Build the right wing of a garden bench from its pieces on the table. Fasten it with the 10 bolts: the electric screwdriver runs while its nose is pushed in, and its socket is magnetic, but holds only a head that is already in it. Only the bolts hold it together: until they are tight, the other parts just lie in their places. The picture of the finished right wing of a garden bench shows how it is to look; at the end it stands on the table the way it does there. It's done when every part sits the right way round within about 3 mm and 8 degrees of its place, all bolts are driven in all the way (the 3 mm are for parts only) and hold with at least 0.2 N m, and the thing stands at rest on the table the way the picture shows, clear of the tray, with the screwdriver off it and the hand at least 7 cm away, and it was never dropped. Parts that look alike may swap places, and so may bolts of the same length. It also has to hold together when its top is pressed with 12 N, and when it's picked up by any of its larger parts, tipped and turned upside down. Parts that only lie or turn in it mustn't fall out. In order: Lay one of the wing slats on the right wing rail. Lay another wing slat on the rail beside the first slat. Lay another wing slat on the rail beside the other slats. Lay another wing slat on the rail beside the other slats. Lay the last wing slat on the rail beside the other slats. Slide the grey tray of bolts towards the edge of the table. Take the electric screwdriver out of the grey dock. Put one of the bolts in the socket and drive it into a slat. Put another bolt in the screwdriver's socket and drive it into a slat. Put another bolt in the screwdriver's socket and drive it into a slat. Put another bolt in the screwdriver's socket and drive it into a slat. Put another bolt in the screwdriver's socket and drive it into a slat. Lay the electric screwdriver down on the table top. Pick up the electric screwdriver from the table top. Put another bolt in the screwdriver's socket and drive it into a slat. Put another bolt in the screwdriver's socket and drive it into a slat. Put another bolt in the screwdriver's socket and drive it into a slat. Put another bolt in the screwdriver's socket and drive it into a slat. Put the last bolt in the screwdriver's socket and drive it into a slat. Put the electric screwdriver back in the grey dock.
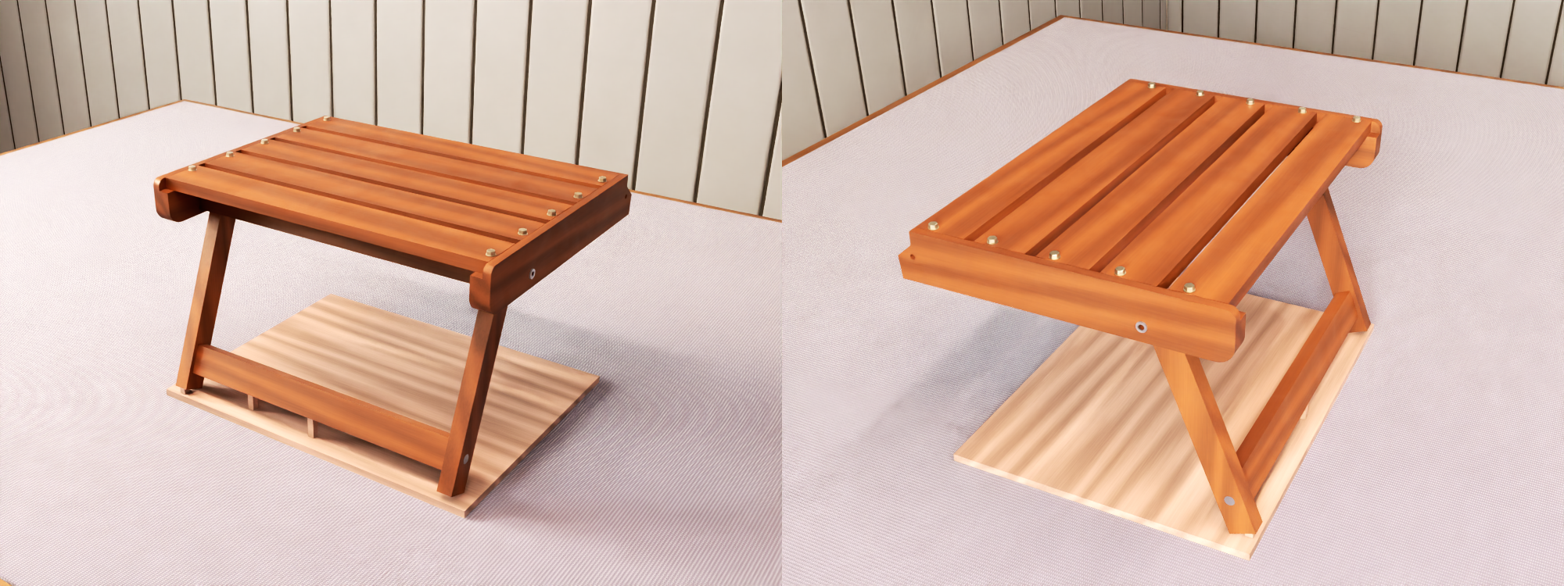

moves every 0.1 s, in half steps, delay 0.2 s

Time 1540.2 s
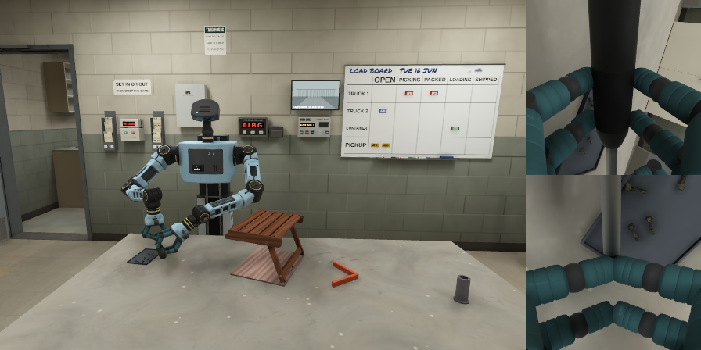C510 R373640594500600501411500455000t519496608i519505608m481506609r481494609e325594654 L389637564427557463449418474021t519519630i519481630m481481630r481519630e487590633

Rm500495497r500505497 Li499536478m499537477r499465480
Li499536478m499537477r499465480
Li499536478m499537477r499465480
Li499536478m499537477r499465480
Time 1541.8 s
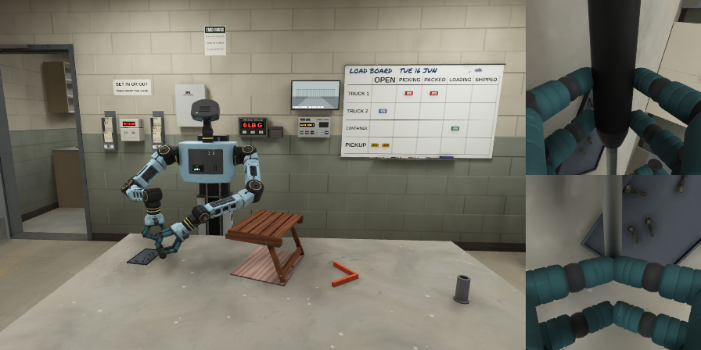C510 R373640594500600500411500455000t519496609i519505609m481505609r481494609e325594654 L389638564427558463449418474021t519519630i519481630m481481630r481519630e487590633

Rm500493495 Li499536478m499537477r499465480
Li499536478m499537477r499465480
Rt500504497 Li499536478m499537477r499465480
Li499536478m499537477r499465480
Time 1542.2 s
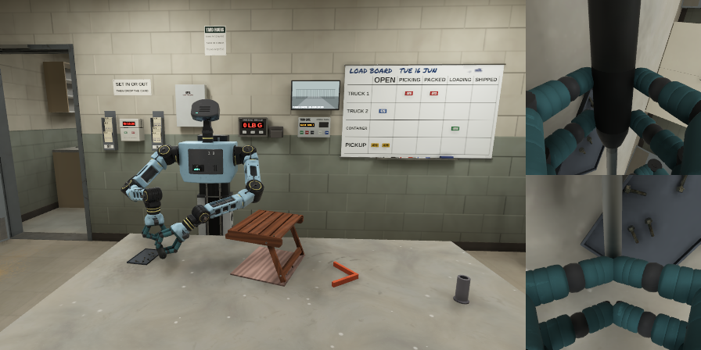C510 R373640594500600500411500455000t519496609i519505608m481505609r481494609e325594654 L389638564427558463449418474021t519519630i519481630m481481630r481519630e487590633

Li499536478m499537477r499465480
Li499536478r499465480
Li499536478r499465480
Lr499465480
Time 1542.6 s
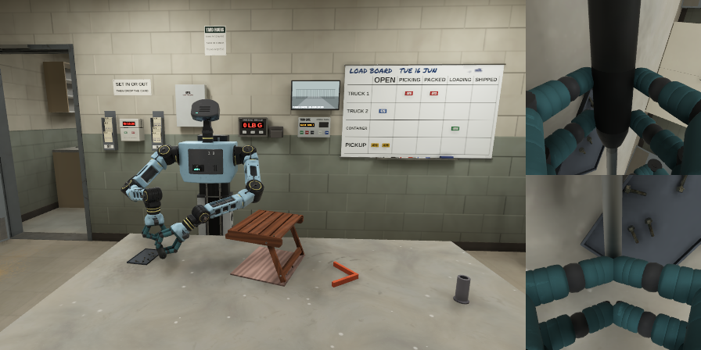C510 R373640594500600500411500455000t519496609i519505608m481505609r481494609e325594654 L389638564427558463449418474021t519519630i519481630m481481630r481519630e487590633

Rt500503497i500495496 Lr499465480
Lr499465480
Lr499465480
Rt500503498i500495497m500494496r500506496 Lr499465480
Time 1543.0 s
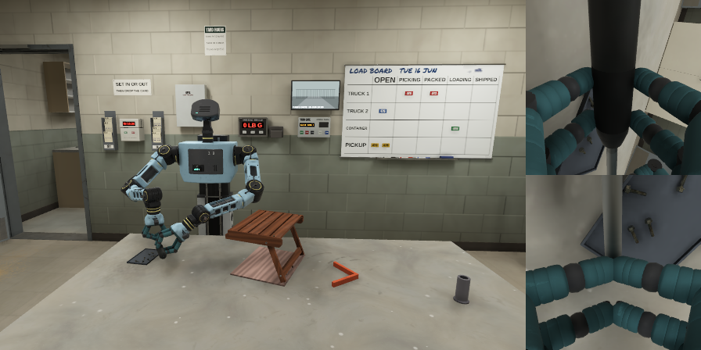C510 R373640594500600500411500455000t519495608i519505608m481505609r481494609e325594654 L389638564427558463449418474021t519519630i519481630m481481630r481519630e487590633

Rm500494495r500507495
hold
Rt500504497i500495496m500493495
Ri500494496
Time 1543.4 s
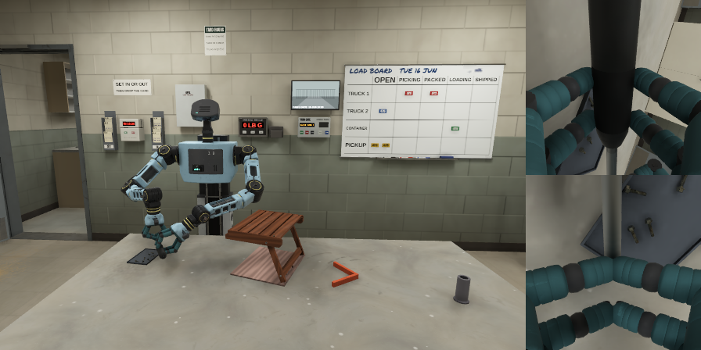C510 R373640594500600500411500455000t519495609i519505608m481505609r481494609e325594654 L389638564427558463449418474021t519519630i519481630m481481630r481519630e487590633

Rm500492494r500508494
Rt500505497i500493495
hold
Rt500505496m500491493r500509493
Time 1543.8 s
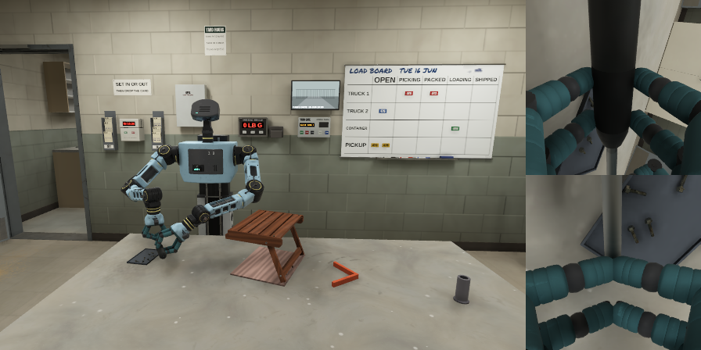C510 R373640594500600500411500455000t519495609i519505609m481505609r481494609e325594654 L389638564427558463449418474021t519519630i519481630m481481630r481519630e487590633

Rm500492494r500508494
hold
Rt500504497
hold
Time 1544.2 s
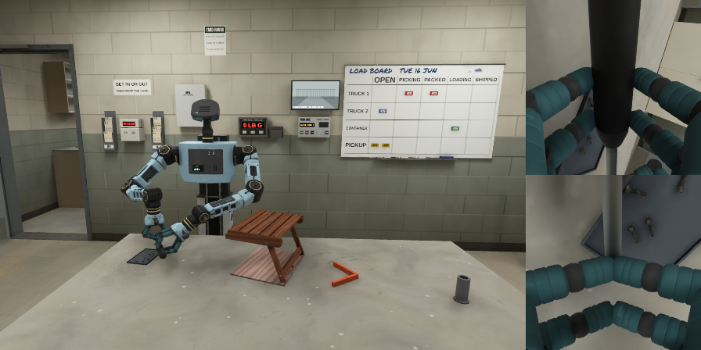C510 R373640594500600500411500455000t519496609i519504609m481505609r481494609e325594654 L389638564427558463449418474021t519519630i519481630m481481630r481519630e487590633

Lt500478491
Rt500505496i500492494m500491493r500509493
hold
Rr500510493
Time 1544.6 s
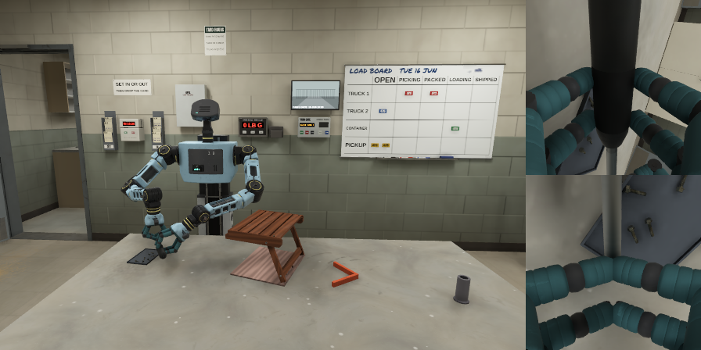C510 R373640594500600500411500455000t519496609i519504609m481505609r481494609e325594654 L389638564427558463449418474021t519519630i519481630m481481630r481519630e487590633

hold
Rr500509493
R501498502t500502498i500496497m500496497r500504497
Rt500499500i500501500m500501500r500499500
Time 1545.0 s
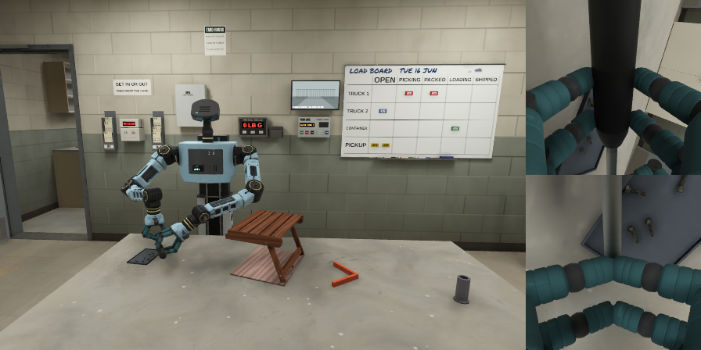C510 R373640594500600500411500455000t519496609i519504609m481505609r481495609e325594654 L389638564427558463449418474021t519519630i519481630m481481630r481519630e487590633

R500498504t500497500i500503500m500503500r500497500
R498498505t500499500i500501500m500500499r500500499 L500498506
R498498510t500498500i500503500m500501499r500498499 L502498504
R496498512t500497500i500503500m500502499 L504496498
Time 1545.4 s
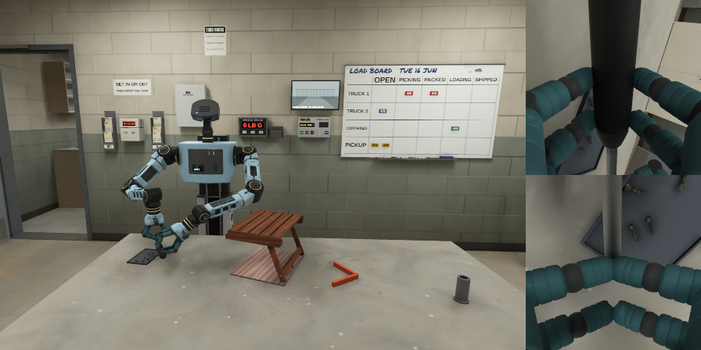C510 R372640595500600500411500455000t519494609i519506608m481507609r481492609e325594655 L389638565427557463449418474021t519519630i519481630m481481630r481519630e487590633

R492498518t500494500i500507500m500505500r500495500 L509492490
R489498526t500497500i500503500m500502500r500498500 L511488480e496486491
R485498532t500498500i500503500m500502500r500498500 L515484474
R484500535t500501500i500500501m500499500r500501500 L517482473
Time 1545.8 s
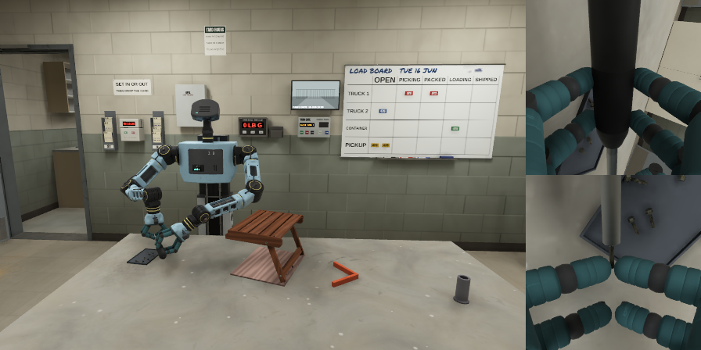C510 R371640597500600500411500455005t519489609i519510609m481510609r481489609e323594656 L390637563427557464449418474021t519519630i519481630m481481630r481519630e487589632

R487500531m500499500 L516482476
R489500526m500499500 L514484481
R492498516i500499500 L510488487
hold
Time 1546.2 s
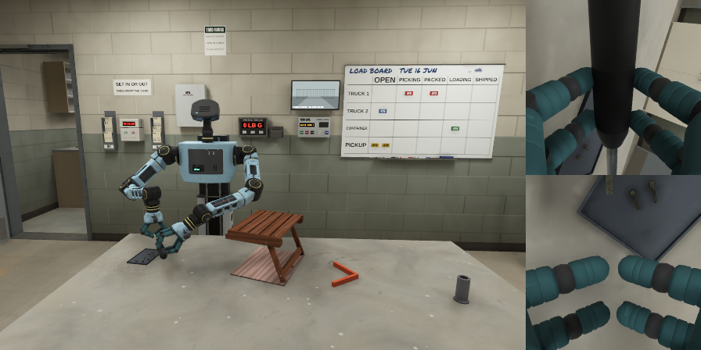C510 R369640602500600500411500455004t519490609i519511609m481510609r481490609e319594660 L392635558427557464449418474021t519519630i519481630m481481630r481519630e487587631

R500498504m500501500
hold
L502496504
hold
hold
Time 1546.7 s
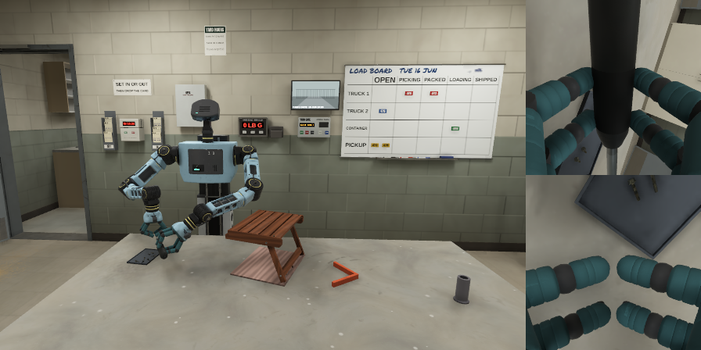C510 R368640603500600500411500455004t519490609i519510609m481510609r481490609e318594661 L392634557427557464449418474021t519519630i519481630m481481630r481519630e486587631

hold
hold
Le489518511
Le481536523
Le474548530
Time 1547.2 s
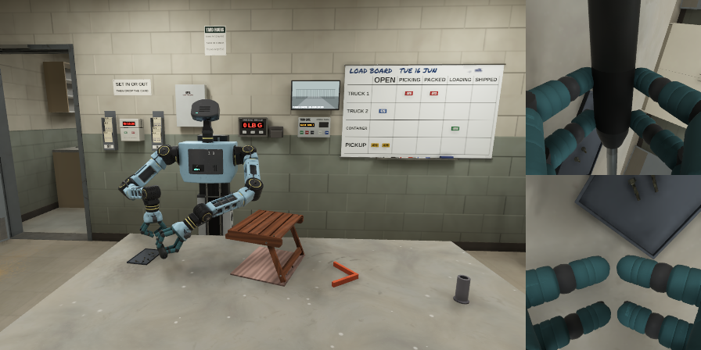C510 R368640603500600500411500455004t519490609i519510609m481510609r481490609e318594661 L392634557427557464449418474021t519519630i519481630m481481630r481519630e486588631

Le466550534
Le461548536
L501498502e454546536
Re498496494 Le454538534
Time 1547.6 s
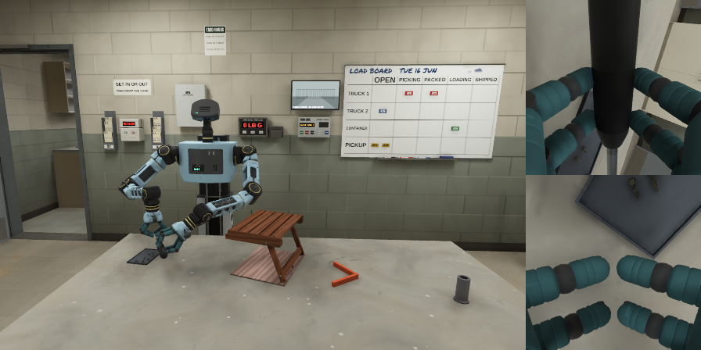C510 R368640603500600500411500455004t519490609i519510609m481510609r481490609e318594661 L392634558427558464449418474021t519519630i519481630m481481630r481519630e482596637

hold
L502498504
hold
hold
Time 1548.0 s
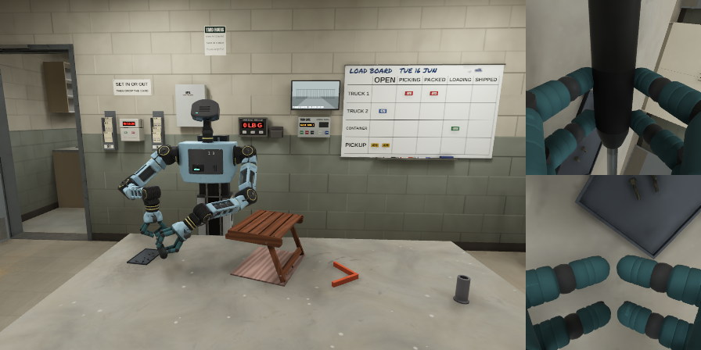C510 R368640603500600500411500455004t519490609i519510609m481510609r481490609e318593661 L392634557427558464449418474021t519519630i519481630m481481630r481519630e476601641

hold
hold
hold
hold
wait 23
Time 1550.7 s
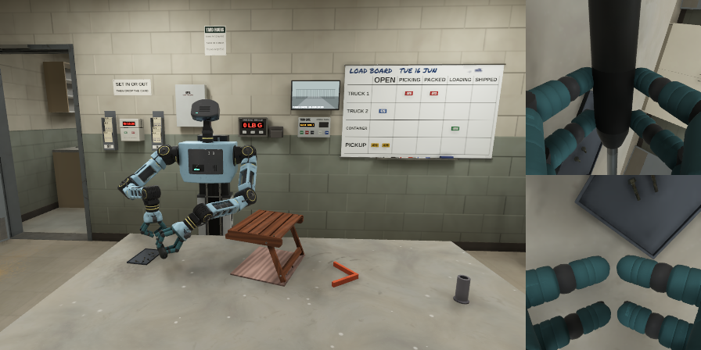C510 R368640603500600500411500455004t519490609i519510609m481510609r481490609e318593661 L392634558427558464449418474021t519519630i519481630m481481630r481519630e476601641

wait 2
R503498501500498500500 L508494503497500499500
R502500499500494500500 L516488506494502500500
R501500497500486500500 L531480511488502498500
R501500493500478500500 L546470518484504498500
R502500488500468500500 L568460523479506496500r500465481
R501502487500460500500 L583448528472508496500
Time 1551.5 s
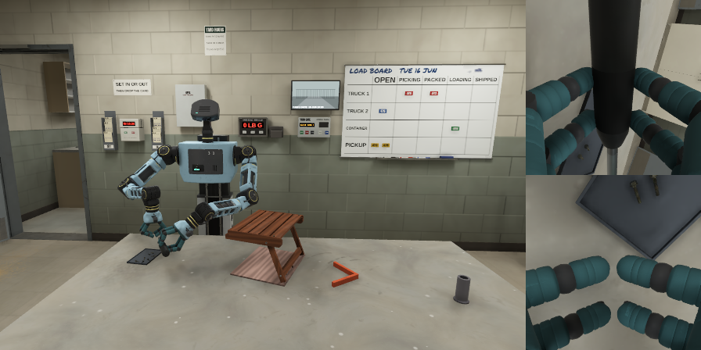C510 R368640602500600500414500449004t519490609i519510609m481510609r481490609e318593660 L397631559427556461448417479021t519519630i519481630m481481630r481519630e481603643

R502502484498456501500 L596442532470510495500
R501502482498454501500 L600438532468510496500
R501502482500454500500 L601438534468510496500
R499502483500454500500 L600438532466510497500
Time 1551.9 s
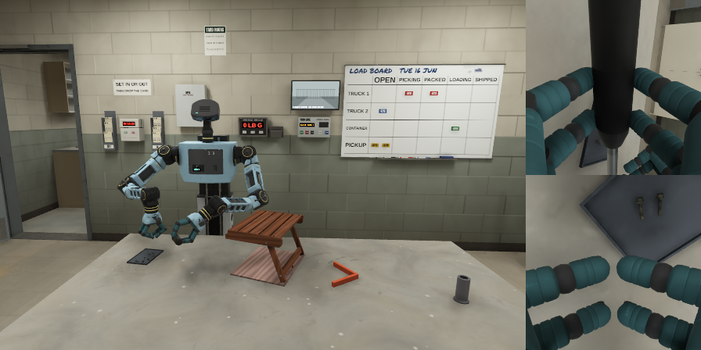C510 R368641600500600500427500432004t519490609i519510609m481510609r481490609e318592659 L410623563427552456445417493021t519519630i519481630m481481630r481519630e492605648

R499502483500452500500 L600438532465510495500
R499504483498452501500 L601438534467508494500
R499502481497454499500 L601436534466508492500
R499502483500454500500 L601436534466506492500
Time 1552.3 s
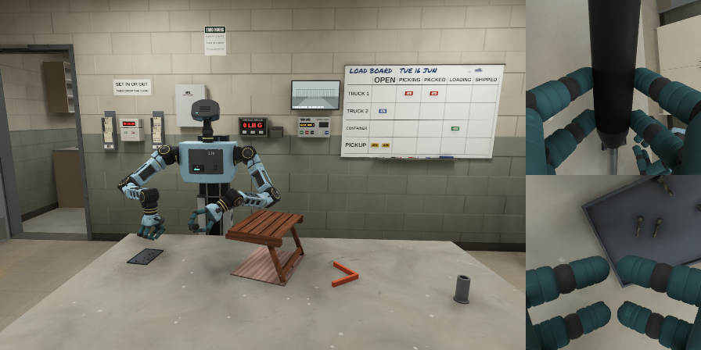C510 R368642596500600500452500412004t519490609i519510609m481510609r481490609e320590655 L429612568426544449442419514021t519519630i519481630m481481630r481519630e512603659

R499502483500454500500 L600438532466506492500
R499502483500454500500 L601438534466506492500
R499502481500454500500 L601438534466506490500r500465480
R497502482498454501500 L599436535466504490500
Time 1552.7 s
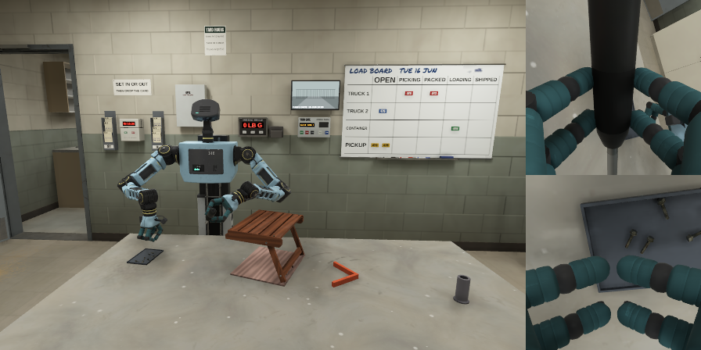C510 R368642593500600501477501403004t519490609i519510609m481510609r481490609e321589653 L447601574426537444439427531021t519519630i519482630m481481630r481519630e526597669

R497502482497454499500 L596438533466504490500
R499502483497452499500 L596438532466504490500
R499504483500452500500 L597438529466504490500
R499504483500454500500 L598438528468502490500
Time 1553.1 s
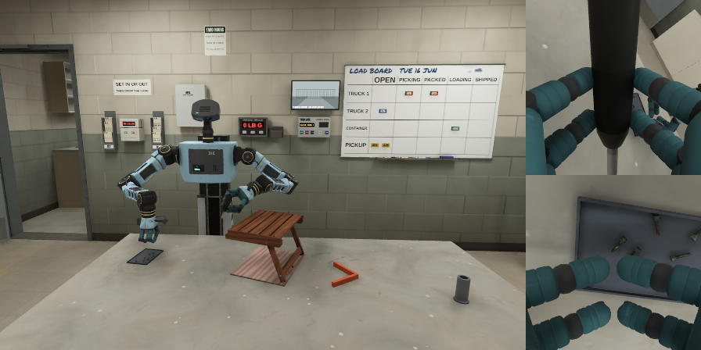C510 R368643589500600500505500400004t519490609i519510609m481510609r481490609e322588651 L463591580427530439436438546021t519519630i519482630m481481630r481519630e535589682

R499504481500454500500 L599438530467500488500
R497502482500454500500 L598438533467498488500
R498502484500454500500e506486484 L601438534465498489500
R497502482498454501500 L601438534467500488500
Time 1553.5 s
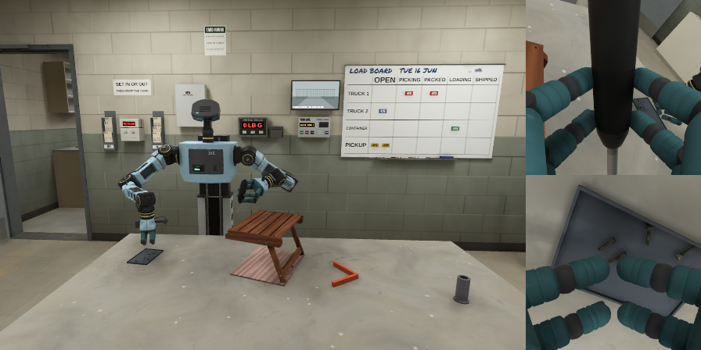C510 R368644586500600500533500406004t519490609i519510609m481510609r481490609e324586649 L480580584428523434433453557021t519519630i519482630m481482630r481519630e534591692

R499502481497454499500 L603442533467500488500
R499502481500454500500 L603448533467498488500
R499502483500454500500 L605460534467496488500
R499502483500452500500 L607472533467496488500
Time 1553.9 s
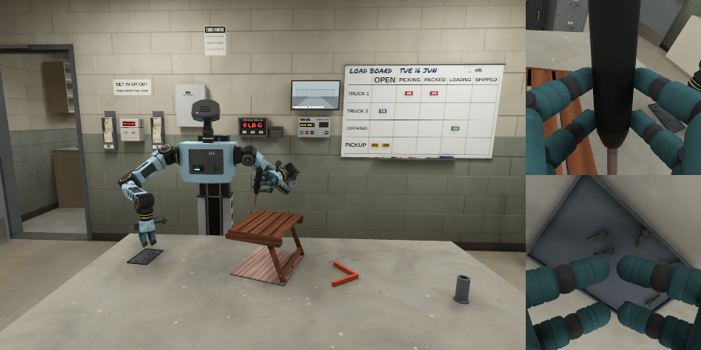C510 R368644583500600500557500418004t519490609i519510609m481510609r481490609e325584646 L498570590430515430430470564021t519519630i519482630m481482630r481519630e530596697

R499502481499452498500 L610484534469496487500
R497504482500454500500 L610494534469496487500e488510498
R497502482498454501500 L600504532471496488500
R498502484498454501500 L585512527476496490500
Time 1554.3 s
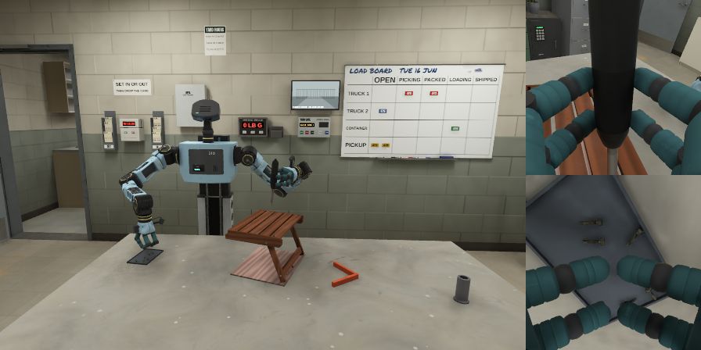C510 R368645579500600501578500437004t519490609i519510609m481510609r481490609e327583644 L517567595432507427427487567021t519519630i519482630m481482630r481519630e526599697

R499502483497454499500 L563520521482496492500
R497504482500454500500 L539524516
R497504482500454500500 L520524511
R497504482500454500500 L509520505497500499500
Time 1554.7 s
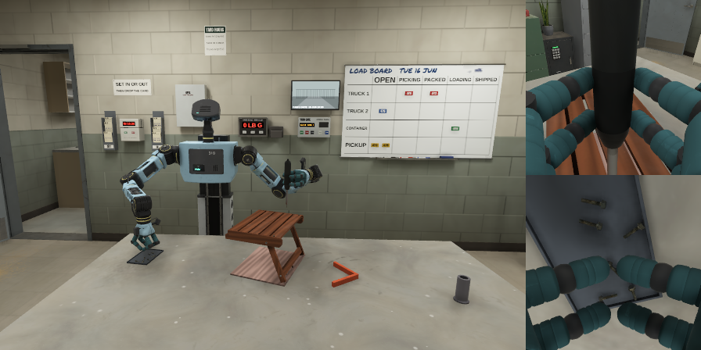C510 R368646576500600500592500461004t519490609i519510609m481510609r481490609e330582642 L529570599434501425425499566021t519519630i519482630m481482630r481519630e525601697

R497502482500454500500 L502514504
R497502482498454501500 L499506503
R498506484497456499500
R496514486497460499500
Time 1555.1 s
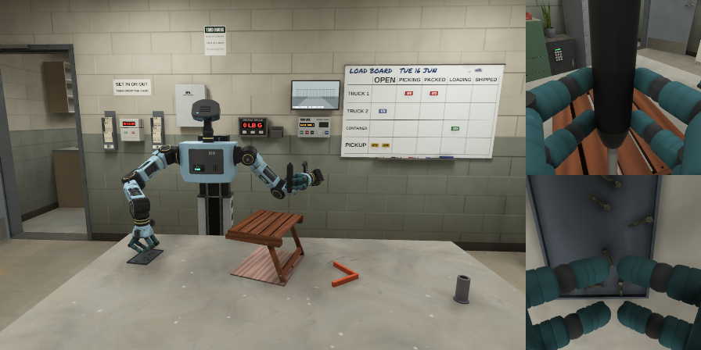C510 R368647572500600501599500488004t519490609i519510609m481510609r481490609e333581640 L530573599434501425425500566021t519519630i519482630m481482630r481519630e524602697

R498522490500468500500
R497528493500478500500
R497528497500488500500
R498524501
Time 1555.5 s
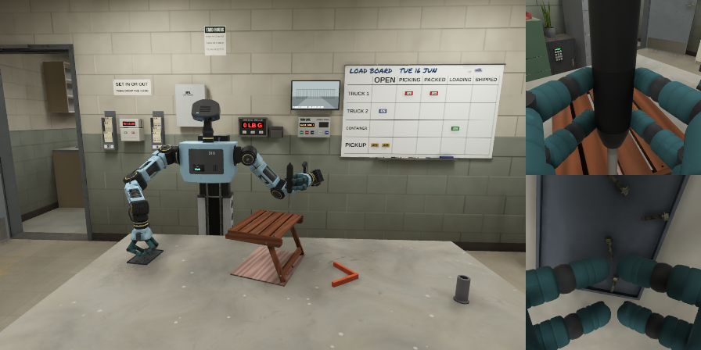C510 R367650570501600501600499508004t519490609i519510609m481510609r481490609e336581638 L530573600434501425425500566021t519519630i519482630m481482630r481519630e524602697

R499516503
hold
hold
hold
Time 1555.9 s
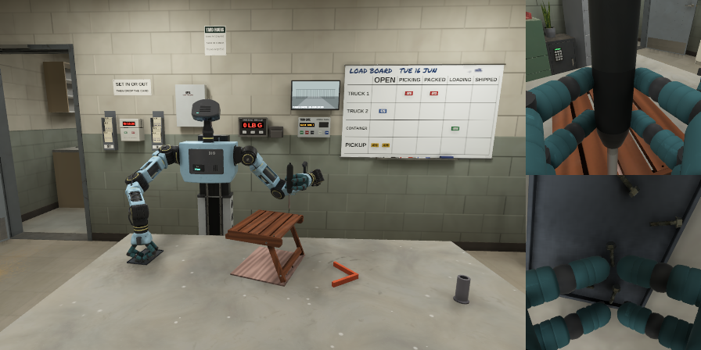C510 R367653570501600500599499511004t519490609i519510609m481510609r481490609e338582638 L530573600434501425425500566021t519519630i519482630m481482630r481519630e524602697

hold
hold
hold
hold
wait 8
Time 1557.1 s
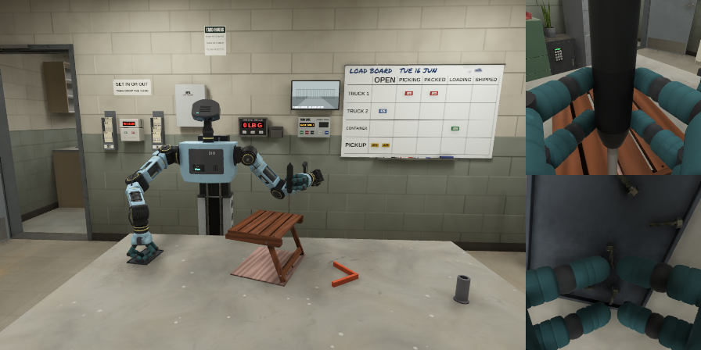C510 R367654570501600500599499511004t519490609i519510609m481510609r481490609e338582638 L530573600434501425425500566021t519519630i519482630m481482630r481519630e524602697

hold
hold
hold
Lm500536478
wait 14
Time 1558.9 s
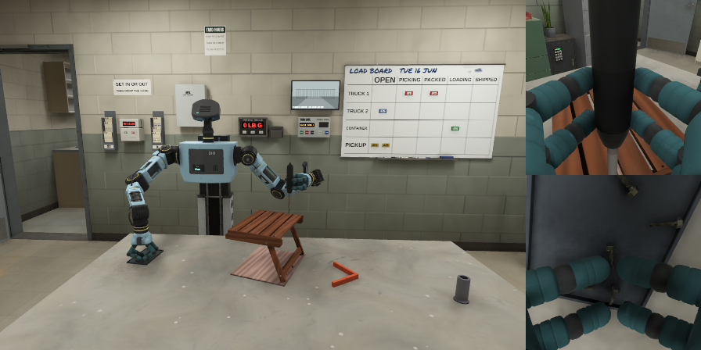C510 R367654570501600500599499511004t519490609i519510609m481510609r481490609e338582638 L530573600434501425425500566021t519519630i519482630m481482630r481519630e524602697

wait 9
Lt500477490
hold
hold
hold
hold
hold
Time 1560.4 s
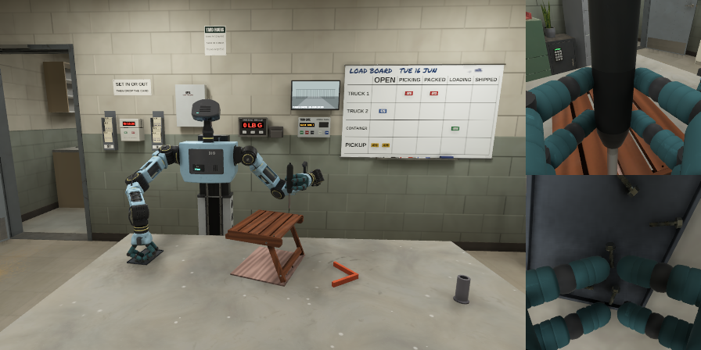C510 R367654570501600500599499511004t519490609i519510609m481510609r481490609e338582638 L530573600434501425425500566021t519519630i519482630m481482630r481519630e524602697

hold
hold
hold
hold
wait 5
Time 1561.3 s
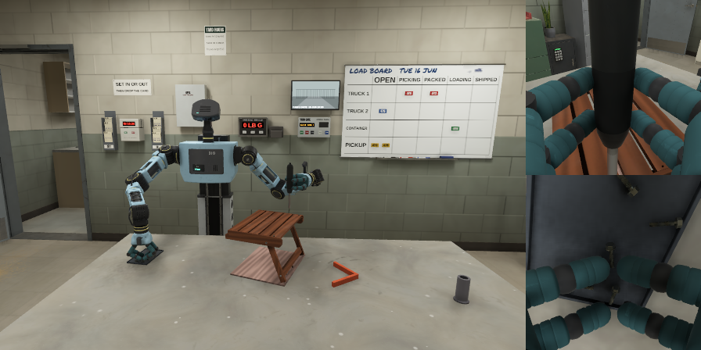C510 R367654570501600500599499511004t519490609i519510609m481510609r481490609e338582638 L530573600434501425425500566021t519519630i519482630m481482630r481519630e524602697

hold
hold
hold
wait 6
L497498499
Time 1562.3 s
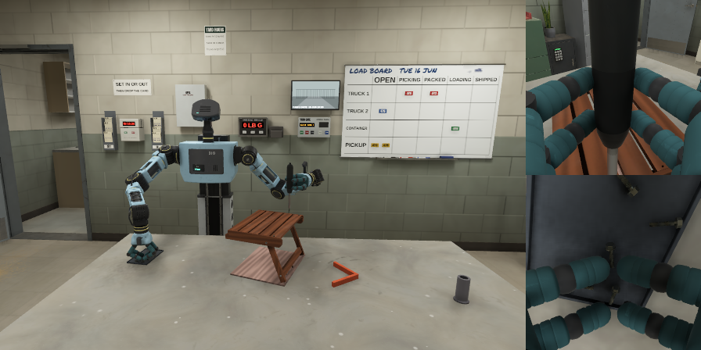C510 R367654570501600500599499511004t519490609i519510609m481510609r481490609e338582638 L530573600434501425425500566021t519519630i519482630m481482630r481519630e524602697

L498500496
L498500490
L498502486
L499502483
L500502485
